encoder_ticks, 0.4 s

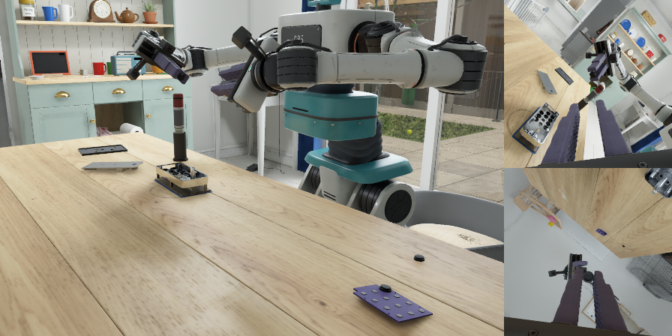R joints 76 39 -69 89 -43 53 -94, 500 30 1041, -5 96 -27, -83 -19 -52, 17. L joints 66 73 -66 89 -17 71 -32, 470 221 1035, 9 -98 -16, -58 -18 80, 26. Torso joints 286. Base. Camera 849 1120 1112, -43 -86 -26, -90 45 0
2908,2486,1268,3062,1563,2653,979,17,2803,2877,1293,3064,1855,2852,1684,26,286,0,0,2048

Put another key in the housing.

2987,2518,1221,3035,1490,2794,995,11,2827,2954,1305,3010,1723,3033,1627,26,286,0,0,2048
